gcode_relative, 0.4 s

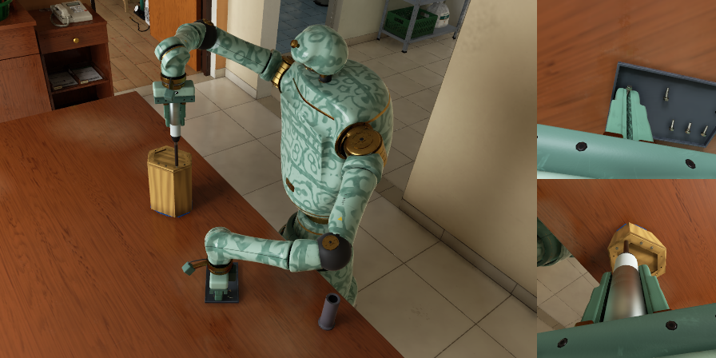R 516 -102 368, 0 0 -100, 99 -17 0, 31. L 509 275 16, -1 0 -100, -37 -93 0, 3. Base. Camera 835 1080 1133, -38 -69 -62, -90 42 9

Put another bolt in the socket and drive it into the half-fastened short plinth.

T1 G91 G1 X-0.1 Y-0.4 Z-8.5 A0.0 B0.0 C0.0 S0.0
T2 G91 G1 X2.9 Y-15.8 Z34.6 A-5.0 B-0.1 C-4.5 S5.9
